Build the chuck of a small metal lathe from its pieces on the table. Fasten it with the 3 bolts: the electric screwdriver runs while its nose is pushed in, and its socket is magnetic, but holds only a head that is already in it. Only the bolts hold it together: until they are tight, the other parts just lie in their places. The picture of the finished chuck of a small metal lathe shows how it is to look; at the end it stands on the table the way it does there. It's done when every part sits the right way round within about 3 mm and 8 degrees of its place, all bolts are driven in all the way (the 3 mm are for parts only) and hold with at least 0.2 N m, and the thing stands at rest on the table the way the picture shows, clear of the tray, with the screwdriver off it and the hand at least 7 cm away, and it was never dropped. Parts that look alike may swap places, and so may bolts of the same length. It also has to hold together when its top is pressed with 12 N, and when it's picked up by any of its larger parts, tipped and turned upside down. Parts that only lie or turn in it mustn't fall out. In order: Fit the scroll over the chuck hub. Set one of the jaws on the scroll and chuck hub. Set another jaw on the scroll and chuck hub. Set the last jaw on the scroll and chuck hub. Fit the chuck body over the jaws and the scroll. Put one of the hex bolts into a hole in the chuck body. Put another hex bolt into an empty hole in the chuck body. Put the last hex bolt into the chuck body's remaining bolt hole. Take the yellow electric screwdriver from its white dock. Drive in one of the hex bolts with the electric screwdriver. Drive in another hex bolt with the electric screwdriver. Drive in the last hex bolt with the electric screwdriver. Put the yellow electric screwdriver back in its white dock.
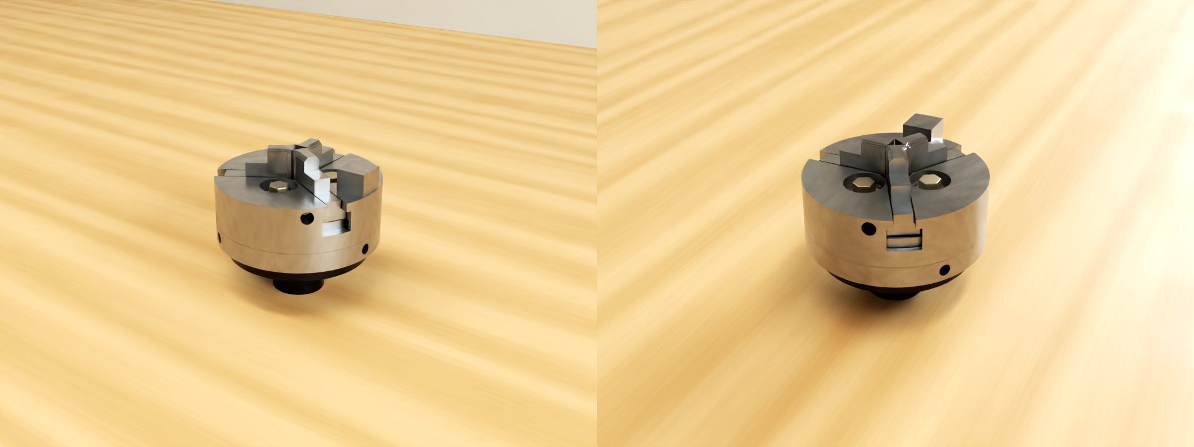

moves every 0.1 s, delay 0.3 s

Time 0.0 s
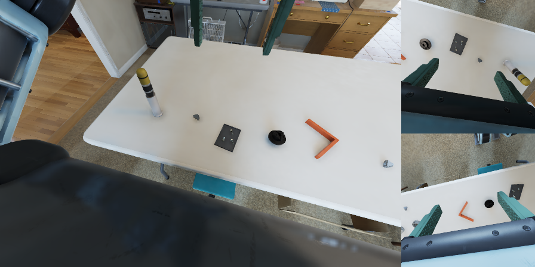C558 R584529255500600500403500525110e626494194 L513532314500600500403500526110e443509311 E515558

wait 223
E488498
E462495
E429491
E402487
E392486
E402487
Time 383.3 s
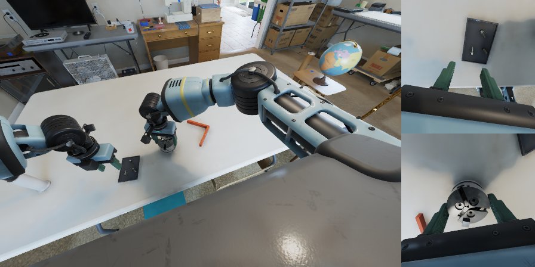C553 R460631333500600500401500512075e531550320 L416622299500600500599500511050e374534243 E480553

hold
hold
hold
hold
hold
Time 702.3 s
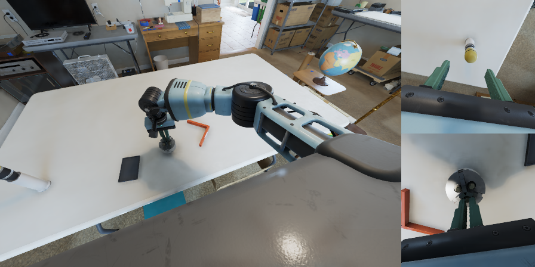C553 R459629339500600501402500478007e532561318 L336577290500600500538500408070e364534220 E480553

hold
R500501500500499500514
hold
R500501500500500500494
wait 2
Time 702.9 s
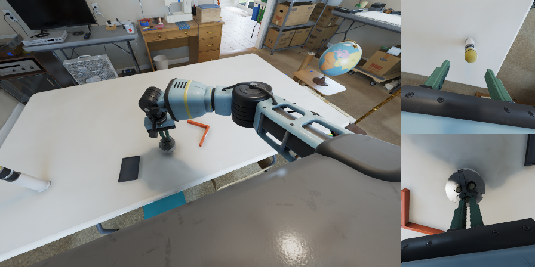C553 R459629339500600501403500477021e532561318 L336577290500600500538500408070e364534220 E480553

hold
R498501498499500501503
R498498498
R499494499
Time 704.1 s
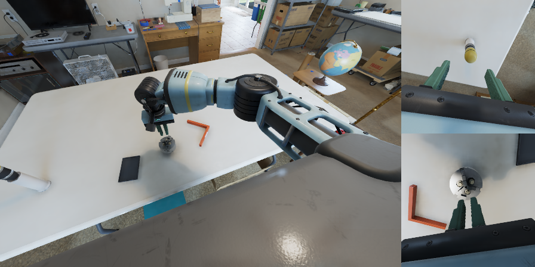C553 R459620339500600500403500477012e534556320 L336577290500600500538500408070e364534220 E480553

hold
hold
hold
hold
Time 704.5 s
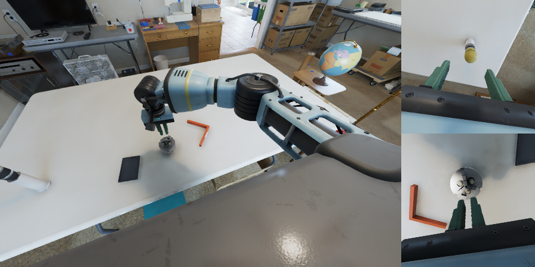C553 R459620339500600500403500477012e534556320 L336577290500600500538500408070e364534220 E480553

hold
hold
hold
hold
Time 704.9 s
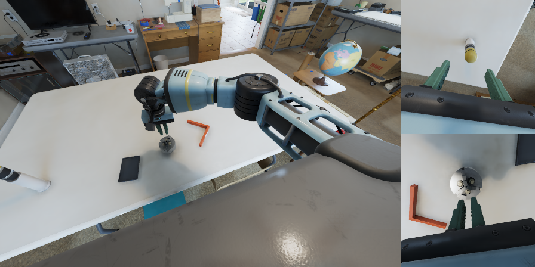C553 R459620339500600500403500477012e534556320 L336577290500600500538500408070e364534220 E480553

hold
hold
hold
hold
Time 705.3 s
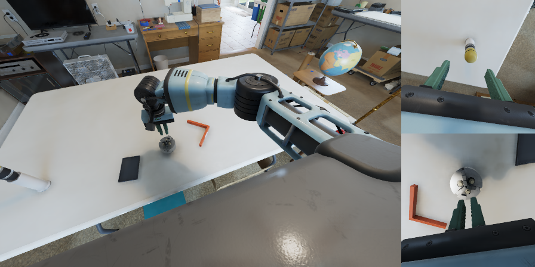C553 R459620339500600500403500477012e534556320 L336577290500600500538500408070e364534220 E480553

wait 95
L501504499
L501510498
L501519497
L502526497
L502529497
L501529497
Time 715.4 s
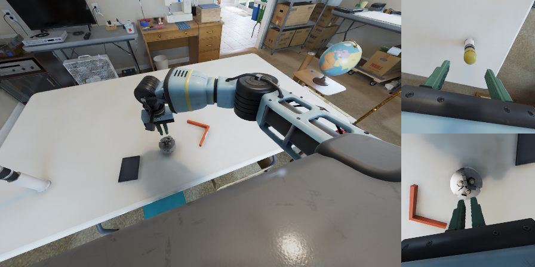C553 R459620339500600500403500477012e534556320 L336581290500600500538500408070e363536218 E480553

L501528499
L501528500
L501525500
L501520500
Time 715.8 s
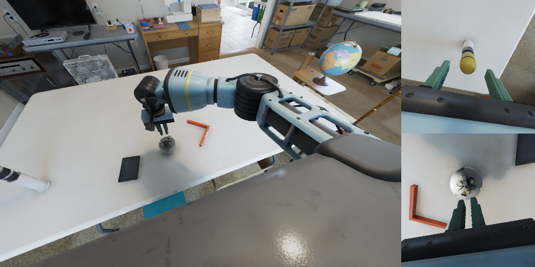C553 R459620339500600500403500477012e534556320 L337594289500600500538500408070e363540216 E480553

L500514500
L500509500
L500504500
L500501500
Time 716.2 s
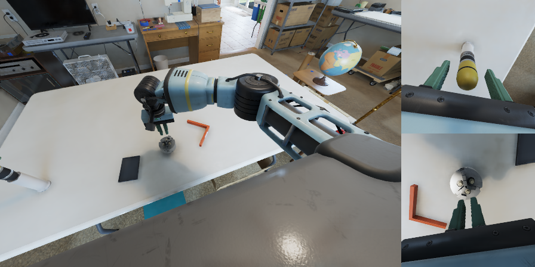C553 R459620339500600500403500477012e534556320 L337603289500600500538500408070e363543216 E480553

L500500500500500500460
L500500500500500500460
L500500500500500500460
L500500500500500500460
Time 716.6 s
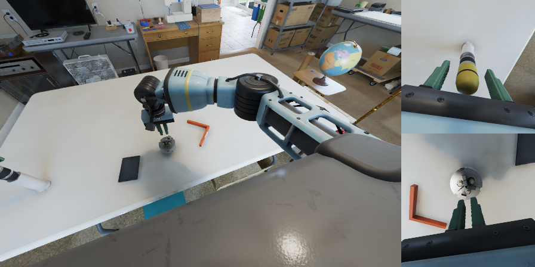C553 R459620339500600500403500477012e534556320 L337604289500600500538500408070e362544216 E480553

L500500500500500500460
hold
hold
hold
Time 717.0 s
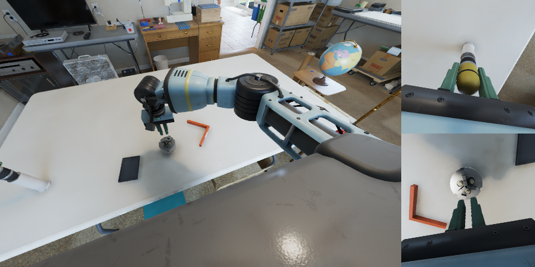C553 R459620339500600500403500477012e534556320 L337604289500600500538500408035e362544216 E480553

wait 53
L500498499
L500495499
L500486499
L500477500
L500468501
L500463501e501485502
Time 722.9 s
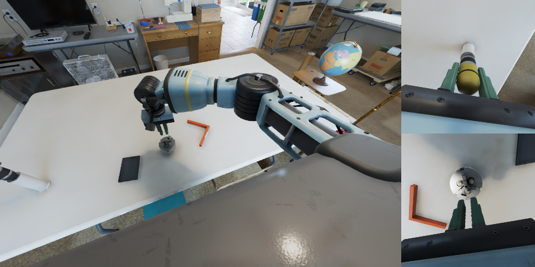C553 R460620339500600500403500477012e534556320 L337602288501600500539500408035e363543216 E480553

L501461501
L501462501
L502464500
L503464501
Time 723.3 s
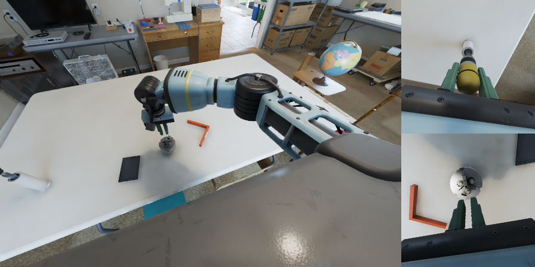C553 R459620339500600500403500477012e533556320 L337588289500600500539500408035e363538217 E480553

L512471504
L524481508
L534490512
L541496514
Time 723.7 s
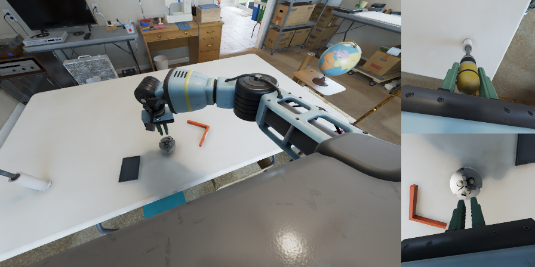C553 R459620339500600500403500477012e534556320 L339573290500600500539500408035e364534218 E480553

L545499515e502496508
R500500500500500500504 L547501516
R501500500500502502500 L547500517
R502497502499505504509 L546498518
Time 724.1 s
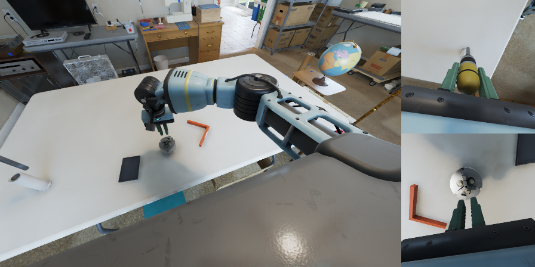C553 R459620339500600500403500477012e534556320 L356571295500600500538500408035e364532220 E480553

R506500501496509506500 L545499517
R508501501494513510512 L545498517
R511501501492517513500 L545499516e510494521
R513499501489521515512 L545500516
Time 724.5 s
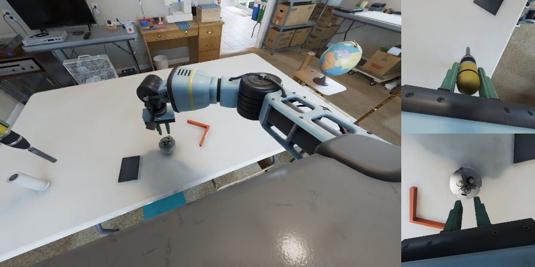C553 R461619339495600498401494485023e538556321 L376570303500600500538500408035e367530228 E480553

R514498502486524517500 L545500516
R517500502483525517513 L546501516
R516497504481524517500 L546498518
R516497503479523516513 L546499518e519494528
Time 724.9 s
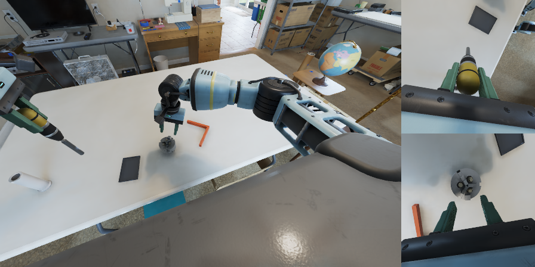C553 R466620340471595487405473518048e555563324 L396572310500600500538499408035e372530238 E480553

R516497503477522515500e537522490 L546501517
R517497503475521515512 L546500515e523496527
R515491505474520515500 L546495517
R518505500471517512509 L544507516
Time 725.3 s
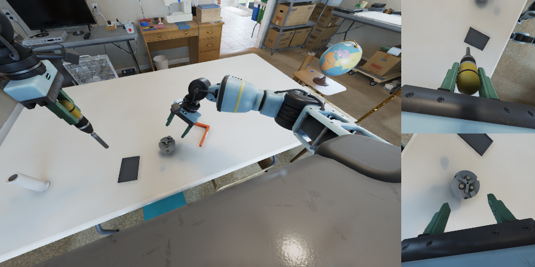C553 R473618340443579475427466559074e574572320 L416571317500600499539499408035e380526250 E480553

R513498503474514512500 L545498518
R509502501477511510504 L546499516
R503505498481508507500 L547500515
R497508496486505505500 L546500516
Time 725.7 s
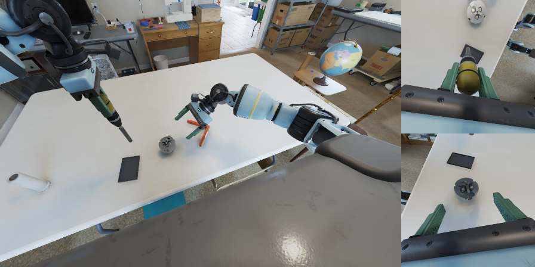C553 R480616342422553467452483586095e584580314 L436571325500600499538499408035e392526262 E480553

R489512494491502504500 L540503514
R483514492496501502500 L531507511
R481515491 L519513507
R483513492500500500500 L509518503
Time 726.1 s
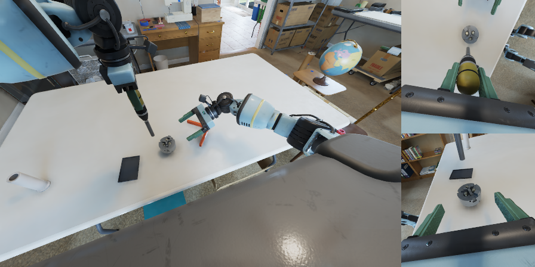C553 R479619341415538464461499592099e583587311 L455572331500600499539499408035e407526272 E480553

R487510495 L502518500e500506501
R491507496 L500513499
R495504498 L499507499
hold
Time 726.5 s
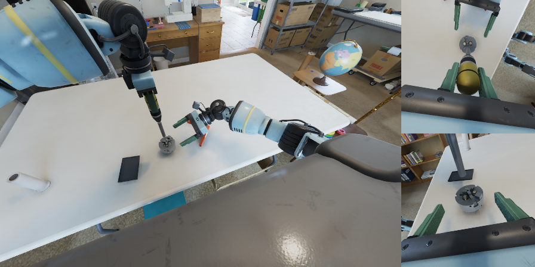C553 R472625338415537464461500592099e577590310 L461579333500600500538500408035e412529275 E480553

L500499500
hold
hold
hold
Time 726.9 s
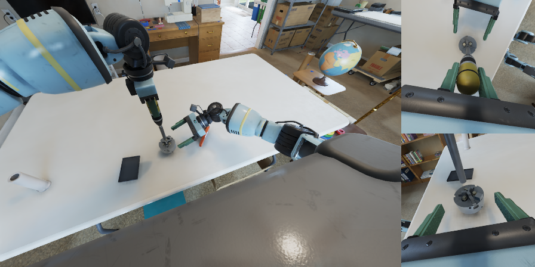C553 R470627338415537464461500592099e575591310 L461582334500600500539500408035e411531275 E480553

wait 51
R499501499
R497502498
R493506496
R489509495
R485511494
R483512493
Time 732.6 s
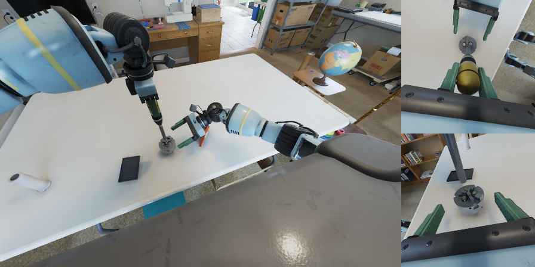C553 R469627338415537464461500592099e574592310 L461582334500600500538500408035e411530275 E480553

R483512492
R485511494
R489508496
R493506497
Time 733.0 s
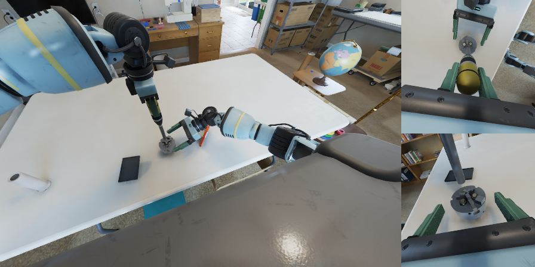C553 R463632335415537464461500592099e568594308 L461582334500600500538500408035e411530275 E480553

R497504498
hold
hold
R500499500500500500460
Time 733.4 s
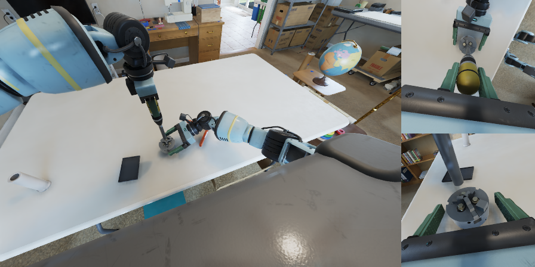C553 R458636333415537464461500592099e565596308 L461582334500600500538500408035e411530275 E480553

R500499500500500500460
R500499500500500500460
R500500500500500500460
R500500500500500500490
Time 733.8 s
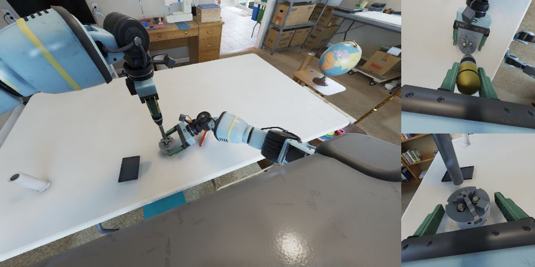C553 R458636333415537464461500592087e565595308 L461582334500600500538500408035e411530275 E480553

R500500500500500500490
R500500500500500500490
hold
hold
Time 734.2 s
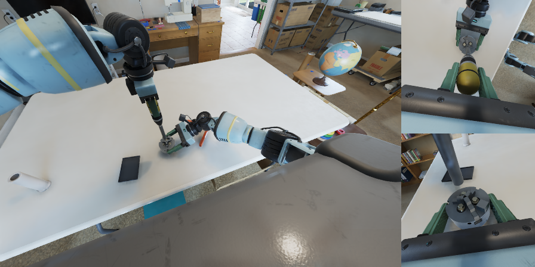C553 R458636333415537464461500592075e565596308 L461582334500600500538500408035e411530275 E480553

hold
hold
hold
hold
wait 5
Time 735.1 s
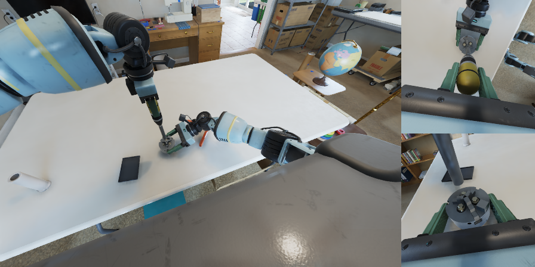C553 R458636333415537464461500592075e565595308 L461582334500600500538500408035e411530275 E480553

hold
hold
hold
hold
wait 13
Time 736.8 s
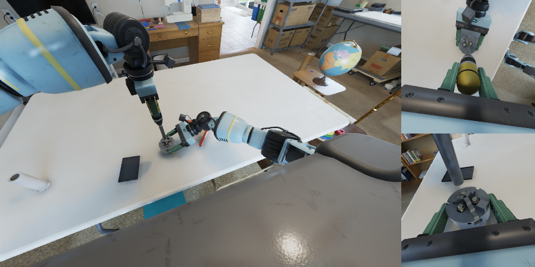C553 R458636333415537464461500592075e565595308 L461582334500600500538500408035e411530275 E480553

hold
hold
hold
hold
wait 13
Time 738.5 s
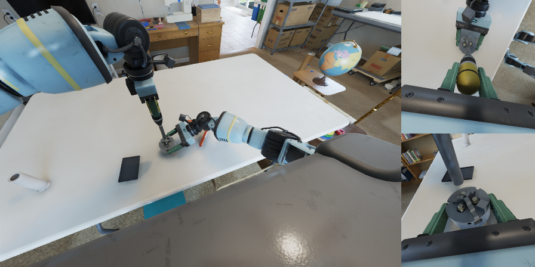C553 R458636333415537464461500592075e565595308 L461582334500600500538500408035e411530275 E480553

hold
hold
hold
hold
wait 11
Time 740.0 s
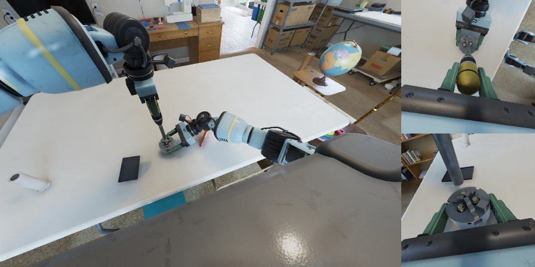C553 R458636333415537464461500592075e565595308 L461582334500600500538500408035e411530275 E480553

hold
hold
hold
hold
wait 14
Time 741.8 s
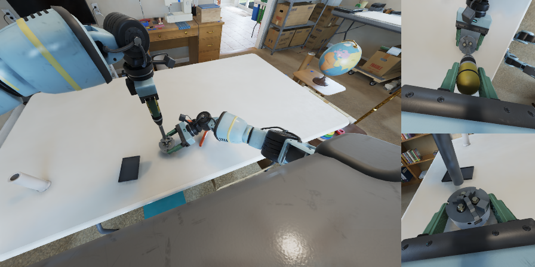C553 R458636333415537464461500592075e565595308 L461582334500600500538500408035e411530275 E480553

hold
hold
hold
hold
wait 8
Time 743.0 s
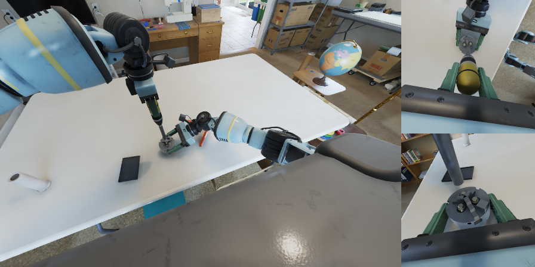C553 R458636333415537464461500592075e565595308 L461582334500600500538500408035e411530275 E480553

hold
hold
hold
hold
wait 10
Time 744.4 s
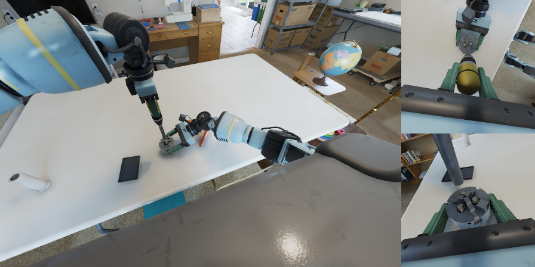C553 R458636333415537464461500592075e565595308 L461582334500600500538500408035e411530275 E480553

hold
hold
hold
hold
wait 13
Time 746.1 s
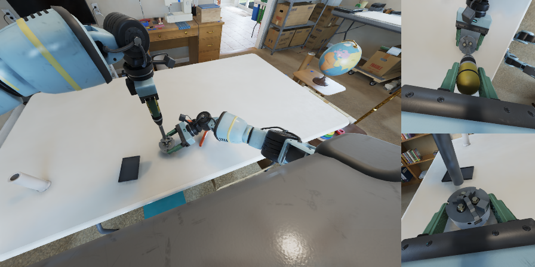C553 R458636333415537464461500592075e565595308 L461582334500600500538500408035e411530275 E480553

hold
hold
hold
hold
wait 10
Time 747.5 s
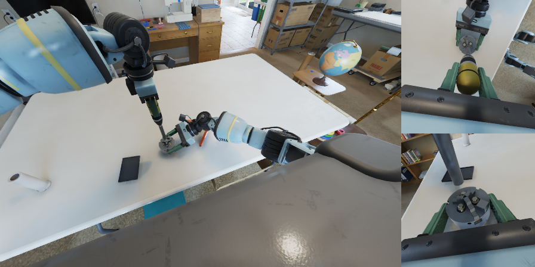C553 R458636333415537464461500592075e565595308 L461582334500600500538500408035e411530275 E480553

hold
hold
hold
hold
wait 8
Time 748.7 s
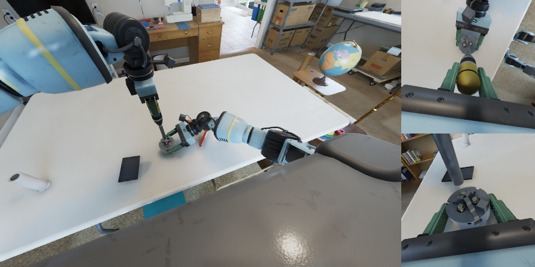C553 R458636333415537464461500592075e565595308 L461582334500600500538500408035e411530275 E480553

hold
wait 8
L499500500
L498501499
L497504498
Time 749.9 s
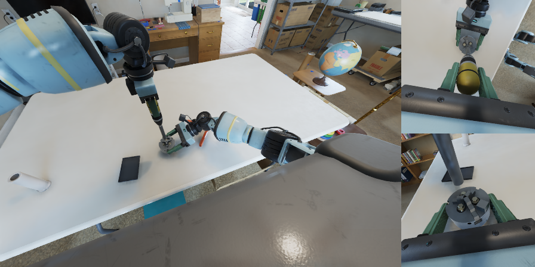C553 R458636333415537464461500592075e565595308 L461582334500600500538500408035e411530275 E480553

L495507498
L494509497501500499500
L494508496
L495506497
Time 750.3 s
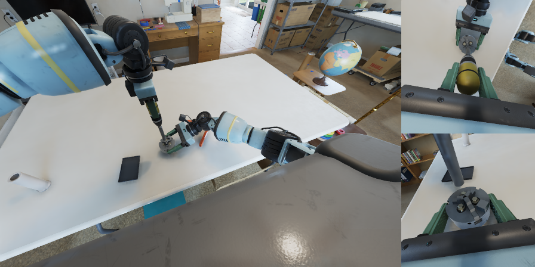C553 R458636333415537464461500592075e565595308 L459584333500600500538500408035e409532274 E480553

L498504499
L499501500
hold
hold
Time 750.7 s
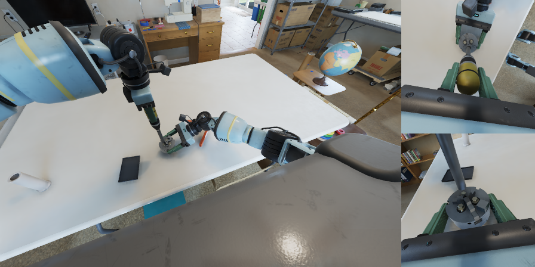C553 R458636333415537464461500592075e565595308 L457587332501600501538500408035e406533273 E480553

L500499500
hold
hold
hold
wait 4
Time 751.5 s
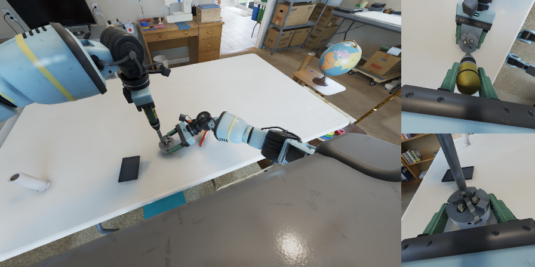C553 R458636333415537464461500592075e565595308 L457587332501600501538500408035e406533273 E480553

hold
hold
hold
hold
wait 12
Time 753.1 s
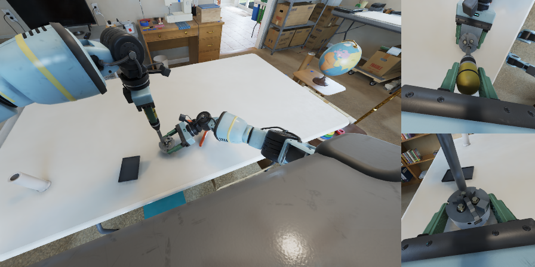C553 R458636333415537464461500592075e565595308 L457587332501600501538500408035e406533273 E480553

hold
hold
hold
hold
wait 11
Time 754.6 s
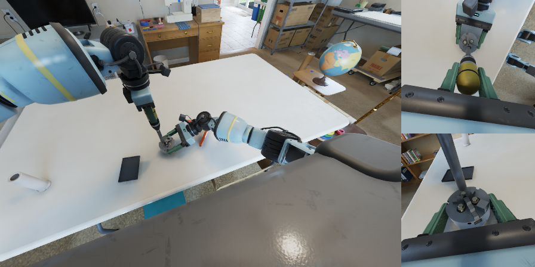C553 R458636333415537464461500592075e565595308 L457587332501600501538500408035e406533273 E480553

hold
hold
hold
hold
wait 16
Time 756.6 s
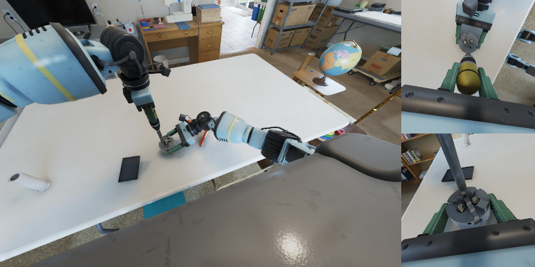C553 R458636333415537464461500592075e565595308 L457587332501600501538500408035e406533273 E480553

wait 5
L500501499
L501503498
L501505498
L500505500
L500505500
